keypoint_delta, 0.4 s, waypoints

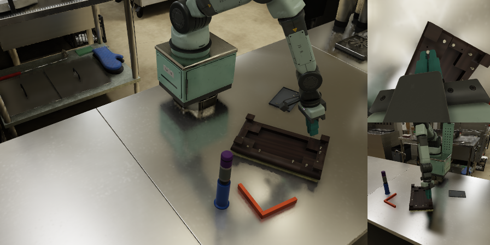R 449 798 886, 27 96 -6, 18 -12 -98, 6. Camera 882, 0 65 76, 100 0 0

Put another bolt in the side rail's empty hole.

R481511452537487480518492492
